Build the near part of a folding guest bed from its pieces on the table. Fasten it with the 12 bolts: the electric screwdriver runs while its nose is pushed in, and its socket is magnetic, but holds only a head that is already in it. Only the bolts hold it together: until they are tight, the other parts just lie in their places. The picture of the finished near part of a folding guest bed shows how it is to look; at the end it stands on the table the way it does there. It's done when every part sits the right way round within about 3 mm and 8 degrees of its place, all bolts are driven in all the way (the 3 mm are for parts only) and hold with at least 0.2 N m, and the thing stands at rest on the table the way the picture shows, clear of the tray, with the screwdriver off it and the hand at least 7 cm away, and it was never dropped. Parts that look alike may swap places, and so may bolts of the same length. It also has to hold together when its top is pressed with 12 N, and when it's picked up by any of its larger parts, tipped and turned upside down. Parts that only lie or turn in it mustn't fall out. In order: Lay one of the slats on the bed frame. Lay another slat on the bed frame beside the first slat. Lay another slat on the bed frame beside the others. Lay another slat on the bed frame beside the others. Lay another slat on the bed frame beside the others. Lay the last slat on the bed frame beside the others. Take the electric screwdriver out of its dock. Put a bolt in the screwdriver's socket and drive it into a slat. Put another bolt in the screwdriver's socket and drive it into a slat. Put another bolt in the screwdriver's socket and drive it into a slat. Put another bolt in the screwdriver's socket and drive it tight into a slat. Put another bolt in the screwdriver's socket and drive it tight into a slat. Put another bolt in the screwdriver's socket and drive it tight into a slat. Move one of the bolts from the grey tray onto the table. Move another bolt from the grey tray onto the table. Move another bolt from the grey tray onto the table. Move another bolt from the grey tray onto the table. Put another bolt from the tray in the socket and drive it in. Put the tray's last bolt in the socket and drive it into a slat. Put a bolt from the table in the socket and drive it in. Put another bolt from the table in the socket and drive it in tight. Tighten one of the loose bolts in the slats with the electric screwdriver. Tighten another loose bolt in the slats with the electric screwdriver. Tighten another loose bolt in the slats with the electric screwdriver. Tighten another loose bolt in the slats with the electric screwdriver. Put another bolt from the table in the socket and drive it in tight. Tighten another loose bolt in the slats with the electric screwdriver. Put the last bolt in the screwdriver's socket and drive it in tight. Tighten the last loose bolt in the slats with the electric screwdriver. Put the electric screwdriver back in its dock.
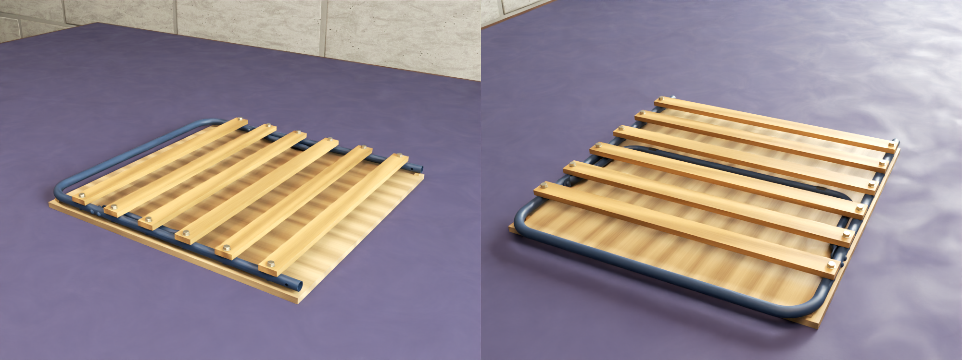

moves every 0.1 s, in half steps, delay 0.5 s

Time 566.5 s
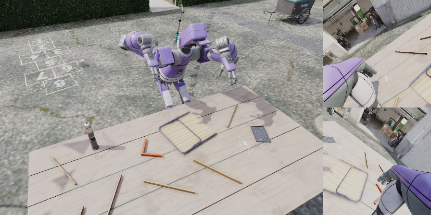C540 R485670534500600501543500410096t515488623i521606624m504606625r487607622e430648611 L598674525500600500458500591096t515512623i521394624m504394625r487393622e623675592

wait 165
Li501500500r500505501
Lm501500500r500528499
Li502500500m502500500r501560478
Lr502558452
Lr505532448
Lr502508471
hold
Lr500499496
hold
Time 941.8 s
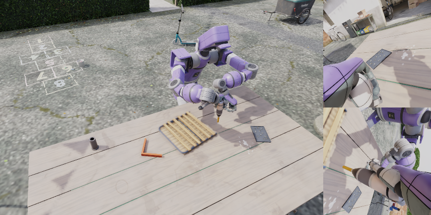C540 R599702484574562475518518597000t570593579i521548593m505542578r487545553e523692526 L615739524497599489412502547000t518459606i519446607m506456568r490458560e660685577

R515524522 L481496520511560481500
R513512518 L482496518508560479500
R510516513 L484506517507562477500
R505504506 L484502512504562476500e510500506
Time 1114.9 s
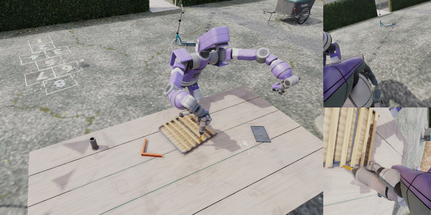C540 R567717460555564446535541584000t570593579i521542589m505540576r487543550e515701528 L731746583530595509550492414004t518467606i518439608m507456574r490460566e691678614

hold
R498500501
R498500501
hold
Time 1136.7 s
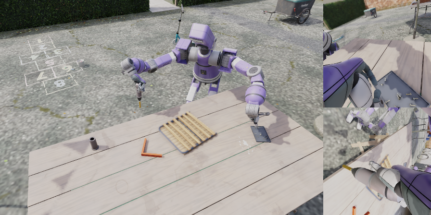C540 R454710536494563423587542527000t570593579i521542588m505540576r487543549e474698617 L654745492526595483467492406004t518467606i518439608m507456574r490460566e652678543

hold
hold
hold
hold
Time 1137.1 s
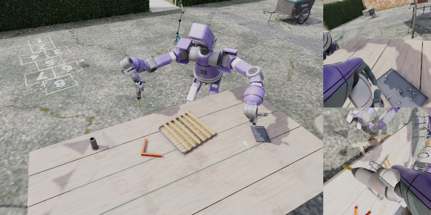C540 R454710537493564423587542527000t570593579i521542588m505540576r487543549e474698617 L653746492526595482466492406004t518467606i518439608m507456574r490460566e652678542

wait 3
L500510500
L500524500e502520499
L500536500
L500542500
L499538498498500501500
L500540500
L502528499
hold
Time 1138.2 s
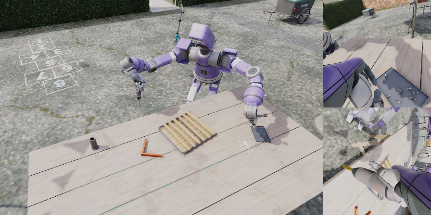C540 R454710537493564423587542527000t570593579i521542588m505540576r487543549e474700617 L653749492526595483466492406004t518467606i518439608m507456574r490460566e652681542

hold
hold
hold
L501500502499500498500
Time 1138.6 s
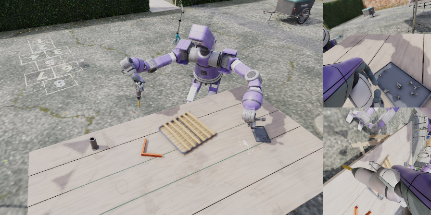C540 R454710537493564423587542527000t570593579i521542588m505540576r487543549e474699617 L653757492526595482466492406004t518467606i518439608m507456574r490460566e650685541

hold
L500500500
hold
hold
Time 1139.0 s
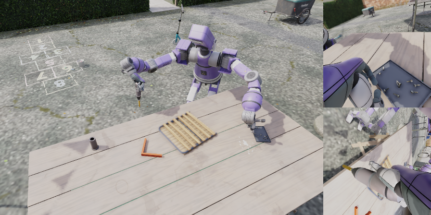C540 R454710537493564423587542527000t570593579i521542588m505540576r487543549e474699617 L653758491526595482466492406004t518467606i518439608m507456574r490460566e650685541

hold
hold
hold
hold
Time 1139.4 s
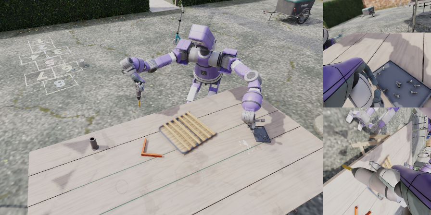C540 R454710537493564423587542527000t570593579i521542588m505540576r487543549e474699617 L653758491527595482466491406004t518467606i518439608m507456574r490460566e650685541

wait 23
L502502499500498500500
L508506498501490502500
L515512495501484502500
L519516493500478500500e487536495
L519520493500478500500
L516520497500482500500
L510518498498490501500
L504516500
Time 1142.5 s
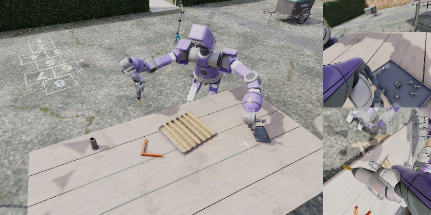C540 R454710537493564423587542527000t570593579i521542588m505540576r487543549e474699617 L655759491527595484472492404004t518467606i518439608m507456574r490460566e649687541

L502512499500498500500
hold
hold
hold
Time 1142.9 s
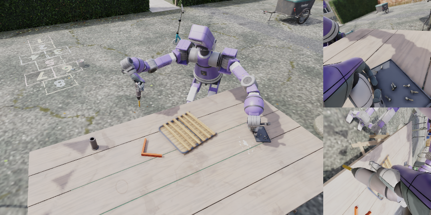C540 R454710537493564423587542527000t570593579i521542588m505540576r487543549e474699617 L658763490529595487485492402004t518467606i518439608m507456574r490460566e646694540

hold
hold
hold
hold
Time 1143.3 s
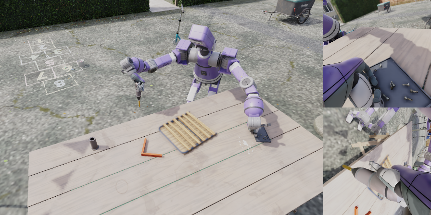C540 R454710537493564423587542527000t570593579i521542588m505540576r487543549e474699617 L658765490529595488486492401004t518467606i518439608m507456574r490460566e644696540

L500502500
hold
L500504500
hold
L500504500
L500500500
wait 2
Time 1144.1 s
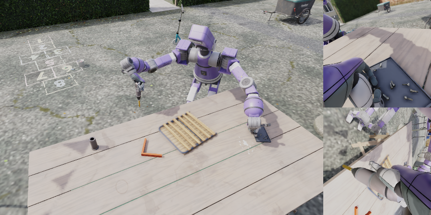C540 R454710537493564423587542527000t570593579i521542588m505540576r487543549e474699617 L658765490529595488486492401004t518467606i518439608m507456574r490460566e644696540

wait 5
L502502499
L502504499
L500504500i500500501
L500500500
hold
hold
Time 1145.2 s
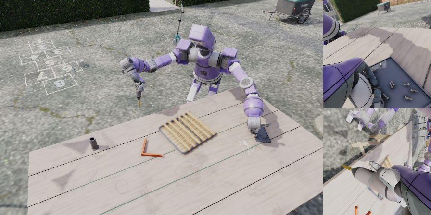C540 R454710537493564423587542527000t570593579i521542588m505540576r487543549e474699617 L658766490529595488486492401004t518467606i518439608m507456574r490460566e644697540

Li500499501
hold
hold
hold
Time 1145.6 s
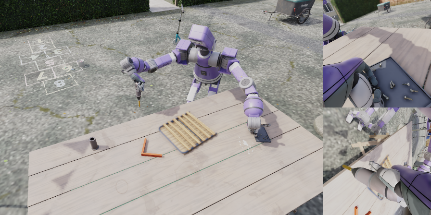C540 R454710537493564423587542527000t570593579i521542588m505540576r487543549e474699617 L658765490529595488486492401004t518467606i518440608m507456574r490460566e644697539

Li499499500
L500504500t500499500i500501500
Li500502499
L500504500t500496499i501504499m500500498r500500498
Lt500496498i500504498m500500497r500500497
Li500502500m500500497r500500497
Lt500498499i500502500m500500497r500500497
Lt500498500m500500497r500500497
Lt500498500i500502500m500500497r500500497
L500500500t500498500i500502500m500500497r500500497
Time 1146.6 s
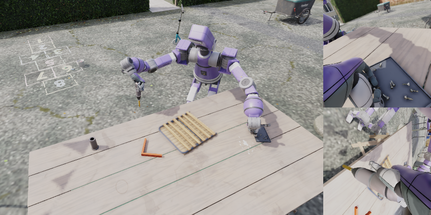C540 R454710537493564423587542527000t570593579i521542588m505540576r487543549e474699617 L658766490529595488486492401000t518465606i519442606m507456573r490460565e644697540

Lt500498500i500502500m500500497r500499497
Lt500498499i500502499m500500497
Lt500498500i500502500m500500497
Lt500501501i500500501m500499498r500499499
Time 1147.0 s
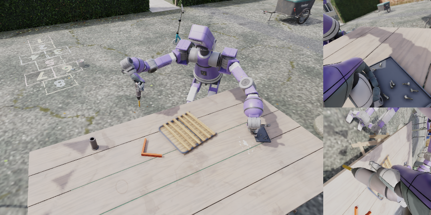C540 R454710537493564423587542527000t570593579i521542588m505540576r487543549e474699617 L658766490529595488486492401000t518461605i519445606m507456569r490460561e644697540

Lt500502501i500498501m500500503r500500502
Lm500500506r500501505
Lt500499500i500501500
Lt500496499i500503499m499500500r500500501
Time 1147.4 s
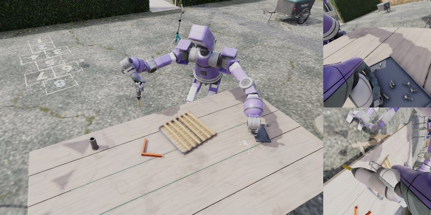C540 R454710537493564423587542527000t570593579i521542588m505540576r487543549e474699617 L658766490529595488486492401000t518460604i519446606m507456565r490459557e644697540

Lm500500497r500499497
Li501503499
Lm500500497r500499497
hold
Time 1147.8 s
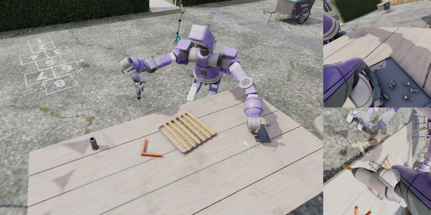C540 R454710537493564423587542527000t570593579i521542588m505540576r487543549e474699617 L658766490529595488486492401000t518462605i519445607m507456568r490459561e644697540

hold
Lt500497499i500503499
Lm500499499
Lt500496498r500499499
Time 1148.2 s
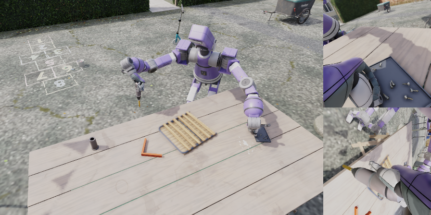C540 R454710537493564423587542527000t570593579i521542588m505540576r487543549e474699617 L658766490529595488486492401000t518460605i519447607m507456566r490458559e644697540

Lm500499499
L502500499t500497499
L500496500
L500488500t500498499i500502499m500501501r500501501
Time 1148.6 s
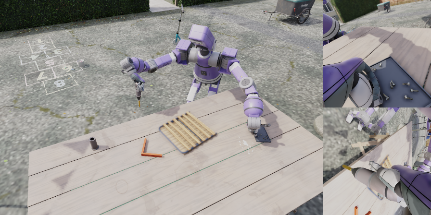C540 R454710537493564423587542527000t570593579i521542588m505540576r487543549e474699617 L658766490529595488486492401000t518460606i520447607m506456565r490458557e644697540

L500480500m500501502
L501476502r500501502
L501468502m500500502
L502468499r500500502
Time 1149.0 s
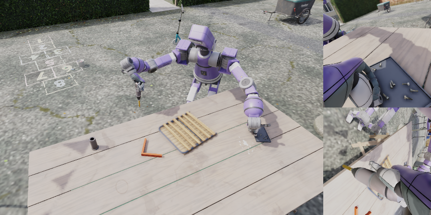C540 R454710537493564423587542527000t570593579i521542588m505540576r487543549e474699617 L658766490529595488486492401000t518460606i519447608m506455563r490457556e644697540

L502482499m500500502
hold
Lt500499499r500501501
hold
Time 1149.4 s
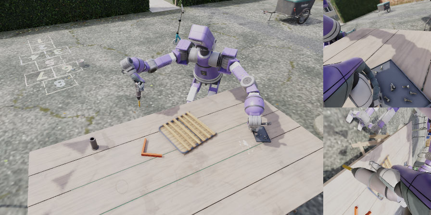C540 R454710537493564423587542527000t570593579i521542588m505540576r487543549e474699617 L658760490529595488486491401000t518460606i519447608m506456565r490458558e646693540

hold
hold
Lm500500501
hold
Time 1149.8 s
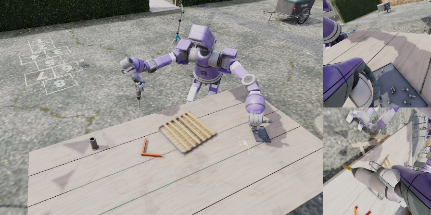C540 R454710537493564423587542527000t570593579i521542588m505540576r487543549e474699617 L658758490529595488486492401000t518460606i519447608m506456567r490458560e647692540

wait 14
L500498500
R505482502 L494486507501500502500
R510460502e498476501 L483468515501500506500
R522436505e495464504 L469452528502498513500
R535424508502500499500e494460507 L457446540503498521500
R551422509501500497500e494464510 L444450551506498526500e554460525
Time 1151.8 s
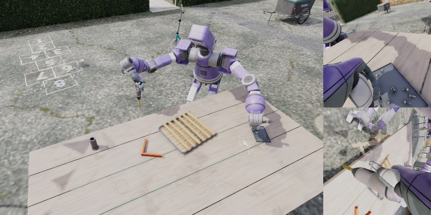C540 R454710537493564423587542527000t570593579i521542588m505540576r487543549e474699617 L658758490529595488486492401000t518460606i519447607m506456568r490459560e647692540

R566428508e494472512 L435460560506498531500
R579438509500500496500e493478514 L428468563507496534500
R589454506502500495500 L428478563507496539500
R596466505502500495500 L424484563507496543500
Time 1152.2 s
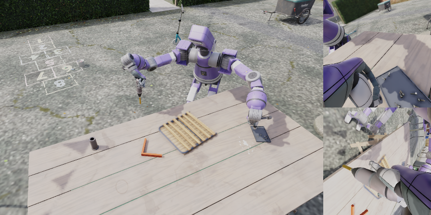C540 R458699537493563423587542527000t570593579i521542588m505540576r487543549e473693617 L652749495521597489487491401000t518460606i519447607m506456568r490459560e655684543

R598478502502500495500 L423492561508496545500t500499500
R603482502501498493500e506508490 L418496561508496549500
R604488499501498493500 L419502558508496554500
R607494498501500493500 L421510553506496559500
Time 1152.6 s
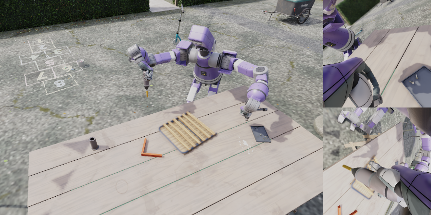C540 R474686539494564423588540526000t570593579i521542588m505540576r487543549e471689620 L636742508498600493490493401000t518460606i519447607m506456568r490459560e666679549

R606500494502500495500 L424518545506494564500
R603506493501500493500 L430528535507494565500
R601512494501500493500 L439538525506494564500
R599516490501500493500e520512473 L449552513503494558500
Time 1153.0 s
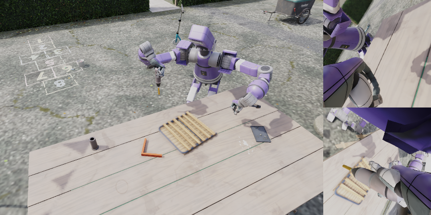C540 R495682539496564423589536526000t570593579i521542588m505540576r487543549e473691618 L618741522465594497495495400000t518460606i519447607m506456568r490459560e675682554

R601518485501498493500 L458564505502496550500
R600522481501498493500 L462564498500496538500
R597526480501500493500 L463556496500496522500e469528477
R593528478501500493500 L465544497501498511500
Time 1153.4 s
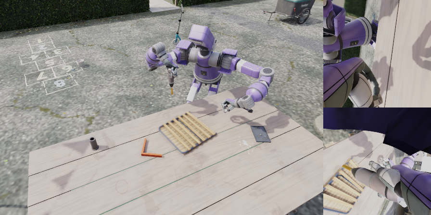C540 R518684538498564423591533525000t570593579i521542588m505540576r487543549e476694612 L602746530428569499500499400000t518460606i519447607m506456568r490459560e680690557

R589530473499500494500 L470532497
R587536468498500492500 L478524500
R583542465500500491500 L484516499498500501500
R575548462501500493500 L492510502
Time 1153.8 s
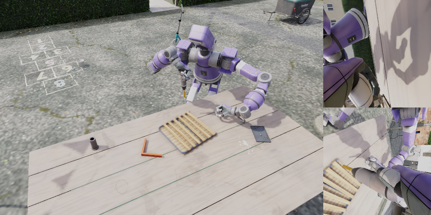C540 R539689534501564423592528525000t570593579i521541588m505539576r487543549e483697604 L592757530412547498502500400000t518460606i519447607m506456568r490459560e676698554

R567554459499500494500
R553560463499502494500
R542568471500500496500
R526564481
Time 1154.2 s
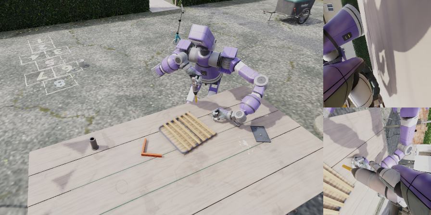C540 R558696527505564423594524525000t570593579i521541588m505539575r487543549e492701596 L587763530411545498502500400000t518460606i519447607m506456568r490459560e671700551

R517562490499500498500
R512552497e500530509
R507542501
R503532501
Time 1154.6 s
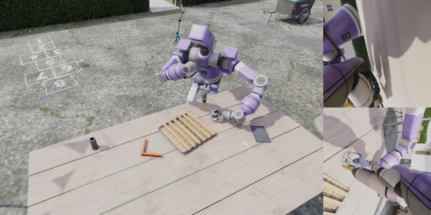C540 R570709519507563423595520524000t570593579i521541588m505539575r487543549e500709592 L587763530411545498502500400000t518460606i519447607m506456568r490459560e671701551

R502524499
R500514500 L500500500
hold
L500500500
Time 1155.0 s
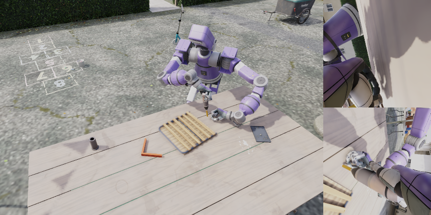C540 R573721518507563422595520524000t570593579i521541588m505539575r487543549e501716594 L587763530411545498503500400000t518460606i519447607m506456568r490459560e671701551

hold
hold
hold
hold
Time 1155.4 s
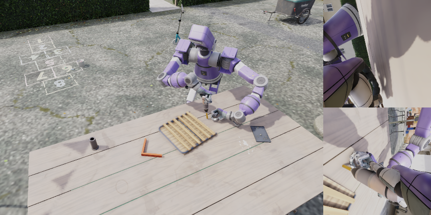C540 R573725518507563422595520524000t570593579i521541588m505539575r487543549e501718595 L587763530411545498502500400000t518460606i519447607m506456568r490459560e671701551

L500502500
R501498502502500499500
L500502500
L500502500
L500504500
hold
L500502500
L500502500
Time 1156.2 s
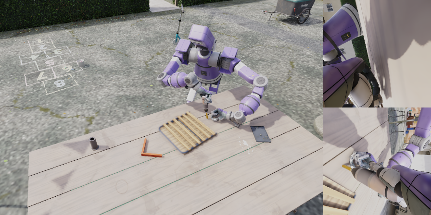C540 R573725518507563422595519524000t570593579i521541588m505539575r487543549e501718595 L587763530411545498502500400000t518460606i519447607m506456568r490459560e671701551

hold
L500504500
hold
L500500500t501499500
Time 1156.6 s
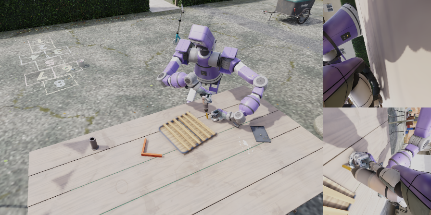C540 R573725518507563422595519524000t570593579i521541588m505539575r487543549e501718595 L587764530411545498502500400000t518460606i519447607m506456568r490459560e671701551

hold
hold
hold
hold
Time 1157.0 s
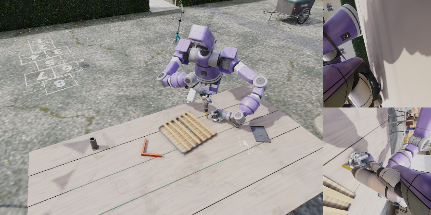C540 R573725518507563422595519524000t570593579i521541588m505539575r487543549e501718595 L587764530411545498502500400000t518460606i519447607m506456568r490459560e671702551

hold
hold
hold
hold
hold
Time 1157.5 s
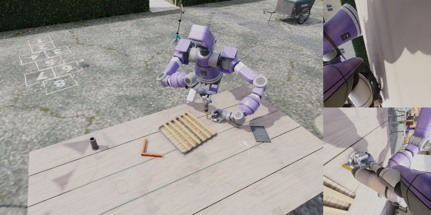C540 R573725518507563422595519524000t570593579i521541588m505539575r487543549e501718595 L587764530411545498502500400000t518460606i519447607m506456568r490459560e671702551

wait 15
R500500500
R500502500
hold
R501502502
hold
R501502502
hold
R500502500
hold
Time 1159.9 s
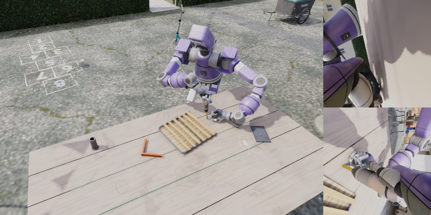C540 R573725518507563422595519524000t570593579i521541588m505539575r487543549e501718595 L587764530411545498502500400000t518460606i519447607m506456568r490459560e671702551

R498502501
hold
R500498500 L500500500
Lt501498499
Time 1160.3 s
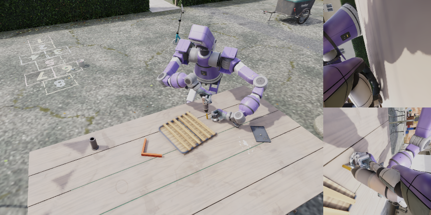C540 R573726518507563422595519524000t570593579i521541588m505539575r487543549e501719595 L587764530411545498502500400000t518460606i519447607m506456568r490459560e671702551

R501498502
hold
hold
R500498500
